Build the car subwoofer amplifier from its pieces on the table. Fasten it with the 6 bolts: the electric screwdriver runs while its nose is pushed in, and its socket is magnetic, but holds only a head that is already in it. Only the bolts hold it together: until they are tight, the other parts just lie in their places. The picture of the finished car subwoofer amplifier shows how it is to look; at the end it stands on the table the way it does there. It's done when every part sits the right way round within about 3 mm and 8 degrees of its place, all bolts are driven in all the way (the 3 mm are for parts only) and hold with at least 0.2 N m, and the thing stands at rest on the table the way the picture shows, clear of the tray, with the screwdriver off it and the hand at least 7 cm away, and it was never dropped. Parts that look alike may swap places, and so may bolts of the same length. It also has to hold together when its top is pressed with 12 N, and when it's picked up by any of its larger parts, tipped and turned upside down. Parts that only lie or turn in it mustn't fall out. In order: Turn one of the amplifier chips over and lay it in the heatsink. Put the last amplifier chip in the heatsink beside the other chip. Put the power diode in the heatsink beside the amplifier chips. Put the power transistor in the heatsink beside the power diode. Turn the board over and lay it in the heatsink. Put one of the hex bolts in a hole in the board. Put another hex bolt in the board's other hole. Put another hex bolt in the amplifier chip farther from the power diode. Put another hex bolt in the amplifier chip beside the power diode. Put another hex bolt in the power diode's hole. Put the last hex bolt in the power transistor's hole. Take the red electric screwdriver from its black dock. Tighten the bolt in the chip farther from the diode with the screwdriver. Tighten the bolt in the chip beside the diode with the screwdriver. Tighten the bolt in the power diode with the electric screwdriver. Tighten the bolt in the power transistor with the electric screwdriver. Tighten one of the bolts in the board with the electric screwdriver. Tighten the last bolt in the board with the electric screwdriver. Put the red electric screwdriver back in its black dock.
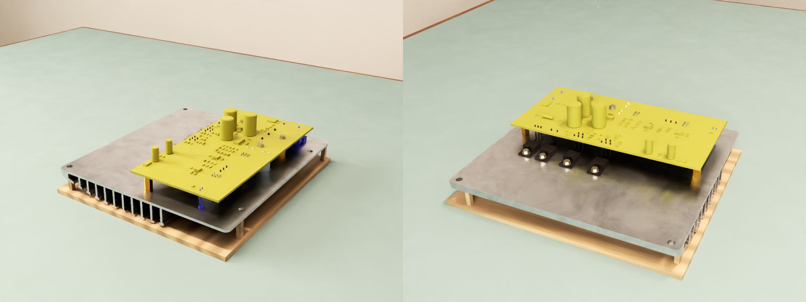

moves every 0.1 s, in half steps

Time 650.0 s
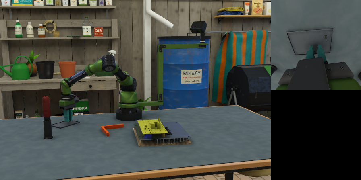C510 R398628687500600500551500586016e463539658

R501512499500518500500
R501516499500508500500
R501512499
R500506500500500500506
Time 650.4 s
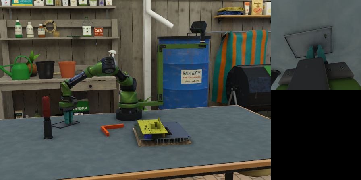C510 R398631687500600500560500580016e462541657

hold
hold
hold
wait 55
R500494500
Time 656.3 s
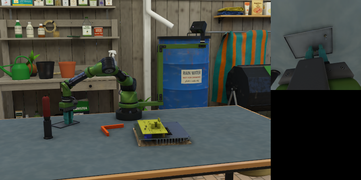C510 R398631687500600500560500580022e462541657

R500486500499498499500
R500476500497494497500
R500466500497490494500
R500460500496482490500
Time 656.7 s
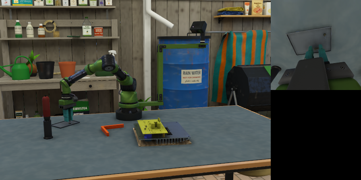C510 R398626687502600499556499583022e462538659

R500458500493476487503
R501462501491472486500
R501466501491470483500e478476531
R503474500493468482500
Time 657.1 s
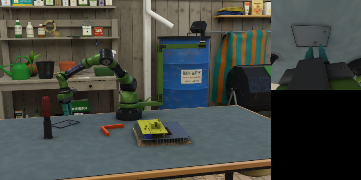C510 R398617687514599495538499592022e458530667

R501480499494468483500
R501484499496468482500
R504488499496468482500
R504490499497468480500
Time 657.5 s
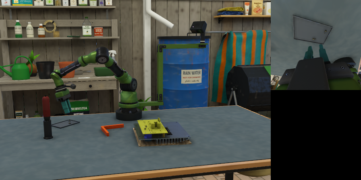C510 R399614687528596496515499599025e452528672

R503492500498468482500
R503496500500468480500
R503498500500468480500
R501498501501468482500
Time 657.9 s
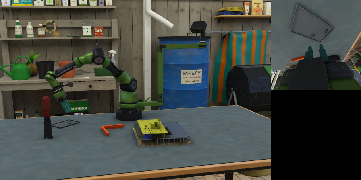C510 R399612687542591505490500599025e446530675

R501500501504468482500
R501502499504468482500
R503504497506468483500
R504508499506468483500
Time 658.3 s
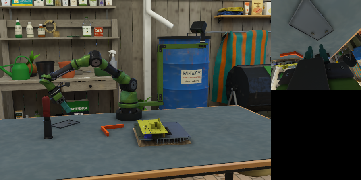C510 R400613687551584519466499594025e442534675

R503510500508468483500
R501510501508468483500
R503512500510468484500e494530480
R503514500511468486500
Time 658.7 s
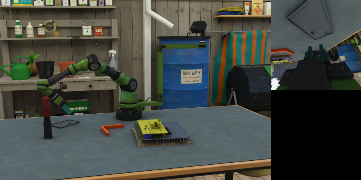C510 R400615687554575537444500583025e440540673

R503516500511468486500
R501522499511470486500
R501526499513470487500
R501526499510476490500
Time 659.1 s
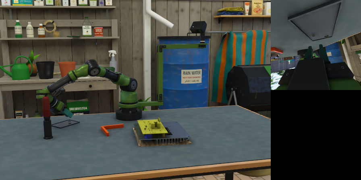C510 R401619687551565556426499568025e439547668

R500522500507484493500
R499516501503490497500
R500512500501494499500
R500506500
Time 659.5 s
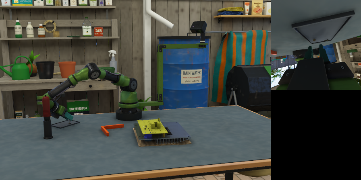C510 R401623687548562563420500561025e439550666

R500502500
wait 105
R500500500500500500489
R499502499
R499504499
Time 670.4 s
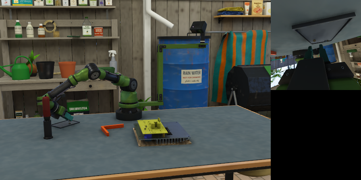C510 R401624687548562563420500561025e439551666

R500508500
R500510500
R501510499
R500512500
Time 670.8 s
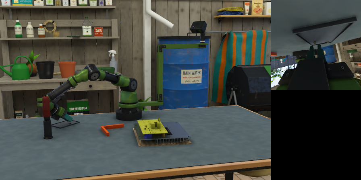C510 R401626686548562563420500561014e439552666

R500512500
R500512500
R500510500
R500508500
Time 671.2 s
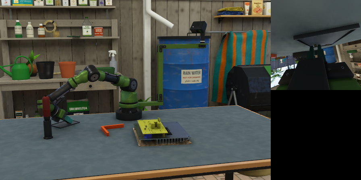C510 R401628686548562563420500560014e439553666

hold
hold
R500500500500500500486
hold
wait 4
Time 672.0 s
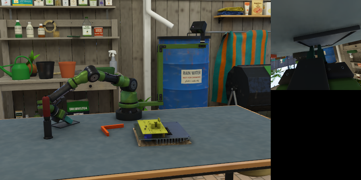C510 R401629686548562563420500560010e438554666

hold
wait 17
R500498500
R500492500
R501482499
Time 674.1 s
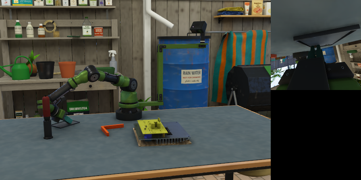C510 R401628686548562563420500560008e439553666

R504470496497502503500
R511458491496506504500
R525446483493508507500
R542440474492510509500
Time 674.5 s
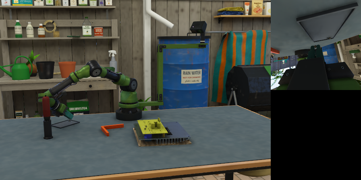C510 R404619684548565559423499563008e443545667

R558440467487512510500
R571446463486514511500e571426508
R580458461486516511500
R586468459489516511500
